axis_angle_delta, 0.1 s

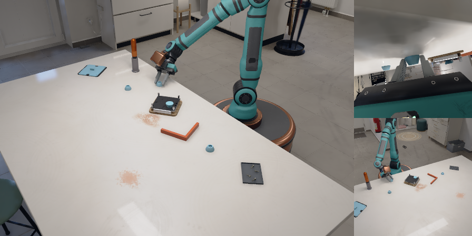R 593 -18 779, 54 61 -58, -75 67 0, 37. Base. Camera 948 1628 1691, -22 -79 -57, -96 27 0

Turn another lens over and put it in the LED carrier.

position: 0.0 0.1 0.9; rotation: -0.77 0.64 0.00 4.3; gripper: 3.1
base: 0.0 0.0 0.0
